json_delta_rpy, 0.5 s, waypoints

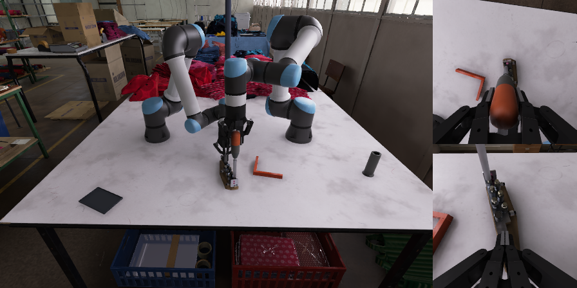R 348 -10 51, 69 0 -73, -1 -100 0, 0. L 486 26 233, 1 3 -100, 13 -99 -3, 35. Camera 1267 -17 686, -85 -3 -52, -3 100 -1

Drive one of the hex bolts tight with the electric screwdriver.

{"right": {"position": {"x": 0.0, "y": -0.1, "z": -4.9}, "rotation": {"roll": 0.0, "pitch": 0.3, "yaw": 0.7}}, "left": {"position": {"x": 0.0, "y": 0.0, "z": -5.3}, "rotation": {"roll": 0.0, "pitch": -0.1, "yaw": 0.0}, "grip": 0.30}}
